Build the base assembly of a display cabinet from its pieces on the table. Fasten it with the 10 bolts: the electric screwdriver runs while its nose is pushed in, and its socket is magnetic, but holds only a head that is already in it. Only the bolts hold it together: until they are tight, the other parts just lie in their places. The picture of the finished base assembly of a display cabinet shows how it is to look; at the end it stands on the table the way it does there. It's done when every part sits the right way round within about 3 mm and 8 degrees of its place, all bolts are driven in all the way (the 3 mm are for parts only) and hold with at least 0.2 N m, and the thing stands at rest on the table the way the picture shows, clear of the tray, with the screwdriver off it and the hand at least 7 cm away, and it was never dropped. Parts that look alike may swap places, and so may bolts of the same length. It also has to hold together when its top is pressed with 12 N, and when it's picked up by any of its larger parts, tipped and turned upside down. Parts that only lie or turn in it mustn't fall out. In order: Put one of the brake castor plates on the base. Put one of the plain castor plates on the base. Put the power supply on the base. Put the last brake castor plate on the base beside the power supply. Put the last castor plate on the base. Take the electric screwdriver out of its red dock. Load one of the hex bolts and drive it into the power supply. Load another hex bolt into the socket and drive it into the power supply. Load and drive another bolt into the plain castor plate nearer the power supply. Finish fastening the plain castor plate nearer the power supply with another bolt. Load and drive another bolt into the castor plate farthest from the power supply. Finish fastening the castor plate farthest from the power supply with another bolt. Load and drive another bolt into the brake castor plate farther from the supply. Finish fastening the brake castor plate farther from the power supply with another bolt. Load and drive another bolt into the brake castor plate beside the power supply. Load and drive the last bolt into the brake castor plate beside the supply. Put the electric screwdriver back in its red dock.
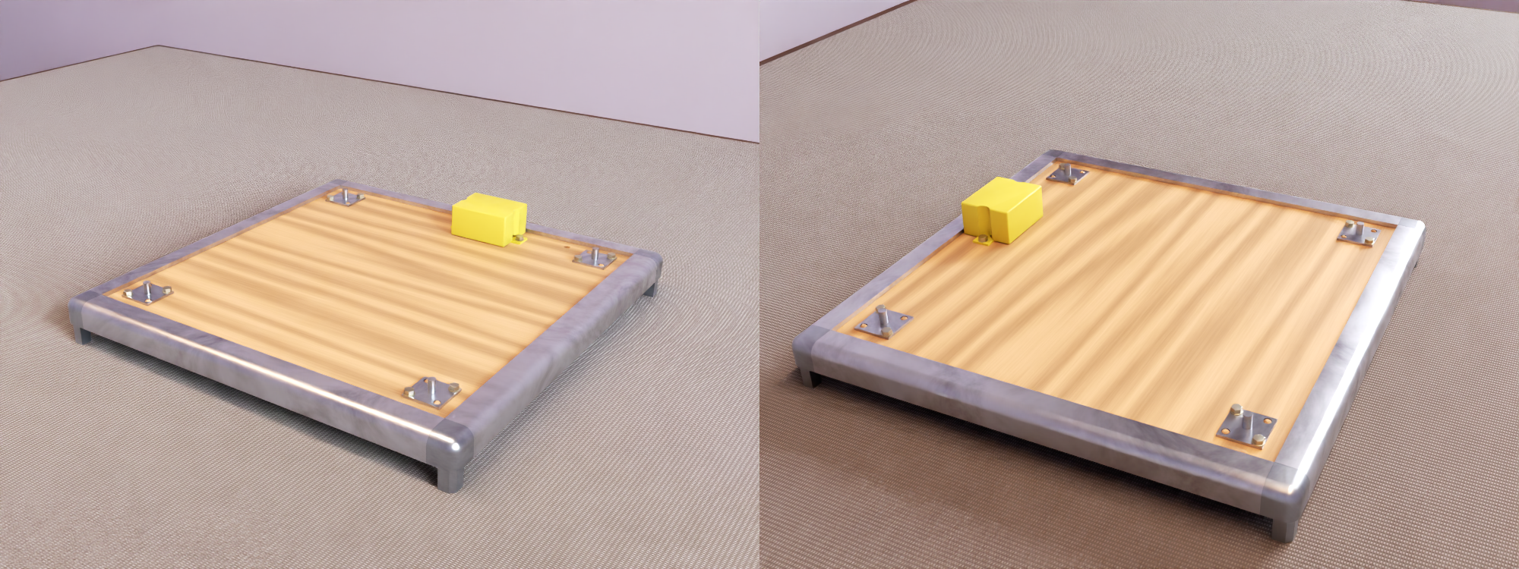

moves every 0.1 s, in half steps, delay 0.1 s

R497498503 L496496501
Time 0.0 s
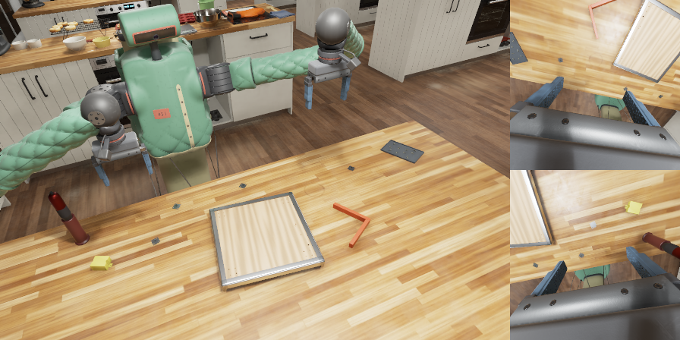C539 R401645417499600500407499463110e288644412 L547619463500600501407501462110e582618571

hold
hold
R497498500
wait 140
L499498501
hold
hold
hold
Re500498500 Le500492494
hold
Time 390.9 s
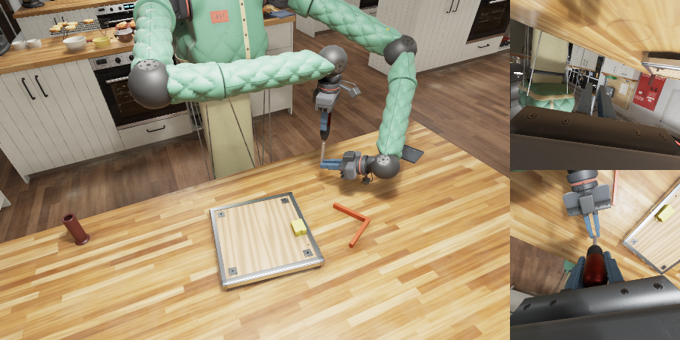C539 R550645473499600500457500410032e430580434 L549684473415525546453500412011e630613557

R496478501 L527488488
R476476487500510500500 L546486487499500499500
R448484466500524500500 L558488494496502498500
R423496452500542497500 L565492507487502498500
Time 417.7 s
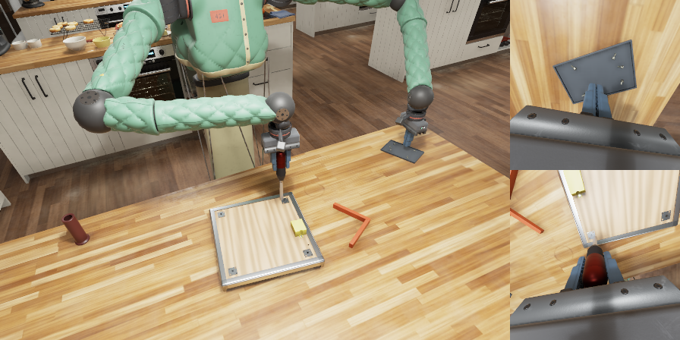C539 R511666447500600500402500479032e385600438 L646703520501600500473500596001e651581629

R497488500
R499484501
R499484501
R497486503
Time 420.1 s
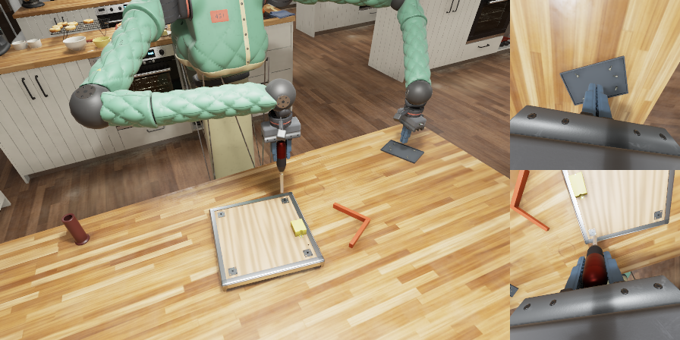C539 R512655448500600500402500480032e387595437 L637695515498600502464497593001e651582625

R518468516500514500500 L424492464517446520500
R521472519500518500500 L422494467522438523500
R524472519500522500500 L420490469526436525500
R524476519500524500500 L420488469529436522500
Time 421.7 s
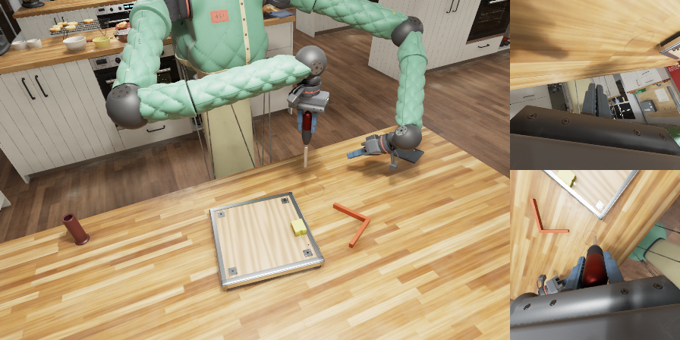C539 R535640463499600501412499547032e413596436 L573687485425553539437459434001e640606576

R528484520500524500500 L422486464559476507500
R528484520501522499500 L422486464555482505500e456532423
R526486519501520499500 L426488466545488504500
R526488522500516500500 L434488469532492502500
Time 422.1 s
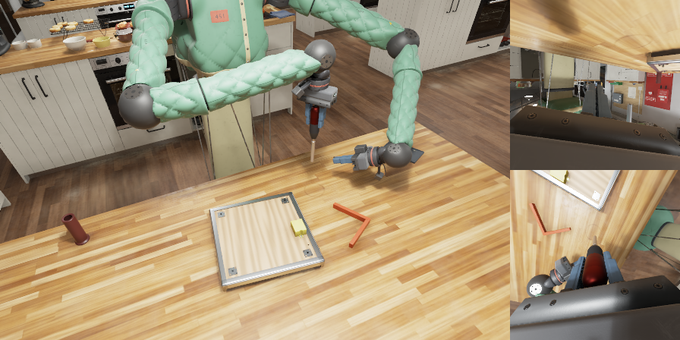C539 R541638466500600501421499561032e420597437 L557685477416532544450489414001e633612563

R528492523500510500500 L447494476521496502500
R522500520499504499500 L469494485510498502500
R512514513 L485496495
R503516506 L494496500
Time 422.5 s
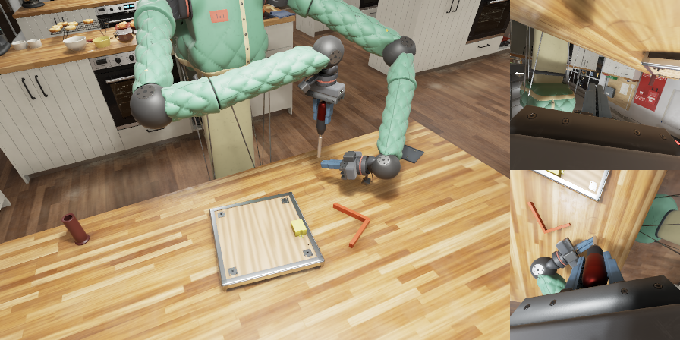C539 R547638470500600501425499566032e426598438 L549684473415525546453500412001e630615558

hold
hold
hold
hold
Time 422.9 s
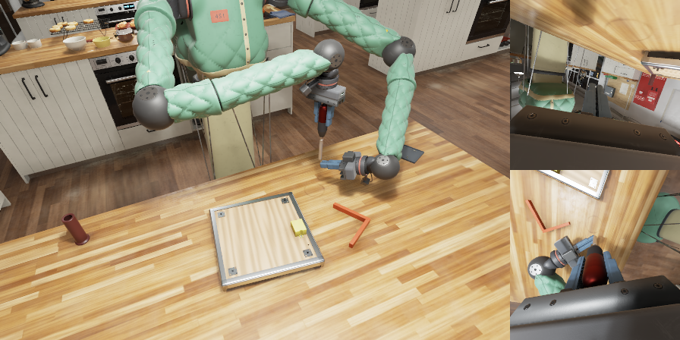C539 R547640471500600501425499566032e426599438 L548684472415525546453500412001e630615558

hold
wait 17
R503500506500502500500
R507506510
R508510511
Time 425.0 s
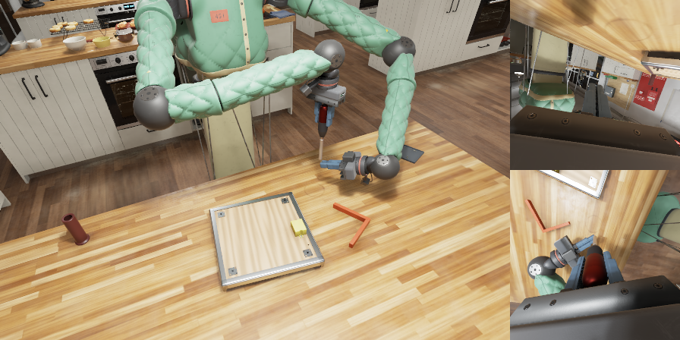C539 R548641471500600501426499567032e427599438 L548684473415525546453500412001e630615558

R505510509
R500504506 L499496501
R497498503
hold
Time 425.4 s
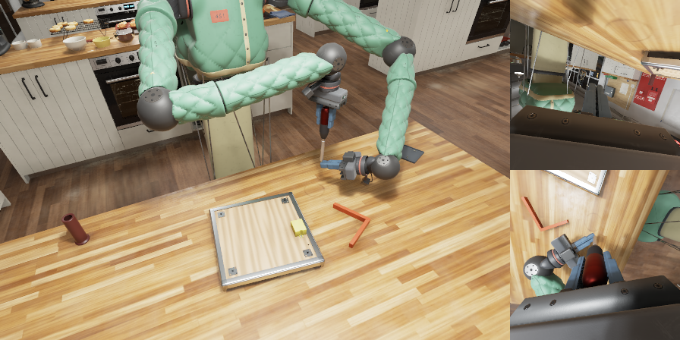C539 R549643473500600501426499567032e428600439 L549684473415525546453500412001e630615558

hold
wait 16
R497496500500498500500
R499500501500486500500
R499502501500472500500
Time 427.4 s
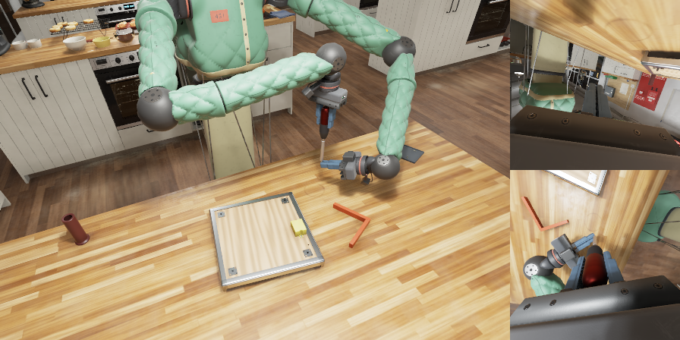C539 R549643472500600501425499566032e428600439 L549684473415525546453500412001e630615558

R499502501500462500500
R499500499500460500500
R499500501500462500500
R497500503499462499500
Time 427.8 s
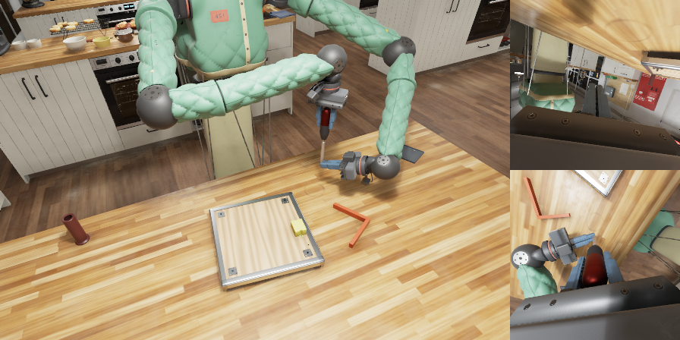C539 R549644472499600502410498544032e428598438 L549684473415525546453500412001e630615558

R497498503499460499500
R497496503499460499500
R497498503499462499500
R496498501500462500500
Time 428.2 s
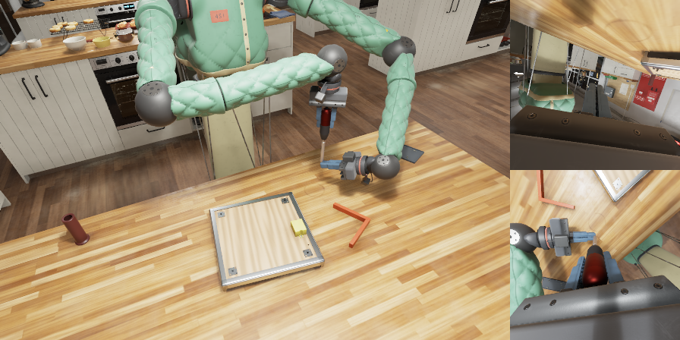C539 R549644472499600501401499516032e429595437 L549684473415525546453500412001e630615558

R496498501500462500500
R496496501500462500500
R497496500500462500500
R499496501500460500500
